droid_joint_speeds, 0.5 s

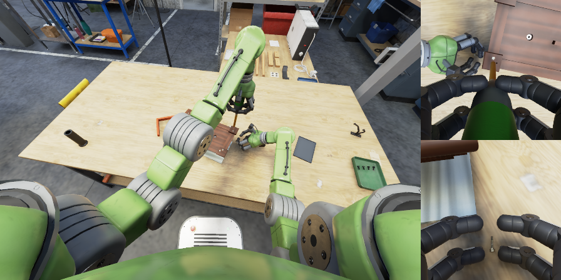R joints 17 -21 68 47 72 -95 44, 559 -164 32, 40 58 -71, 82 -57 0, 12, tips 18 -14 131, 18 14 130, -18 15 130, -18 -15 130. L joints -33 42 62 12 66 -154 -8, 550 -113 274, -1 -3 -100, 29 96 -3, 6, tips 19 11 129, 18 -11 130, -18 -7 129, -18 10 129. Torso joints 652. Base. Camera 105 -1 726, 54 1 -84, 1 -100 0

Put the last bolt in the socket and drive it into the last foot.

[-0.03, 0.03, -0.02, -0.02, -0.02, 0.03, 0.00, 0.90, 0.000, 0.000, 0.000, 0.000, 0.000, 0.000, 0.000, 0.000, 0.000, 0.000, 0.000, 0.000, 0.00, 0.00, 0.00, 0.00, 0.00, 0.00, 0.00, 1.00, 0.000, 0.000, 0.000, 0.000, 0.000, 0.000, 0.000, 0.000, 0.000, 0.000, 0.000, 0.000, 0.000, 0.000, 0.000, 0.000]
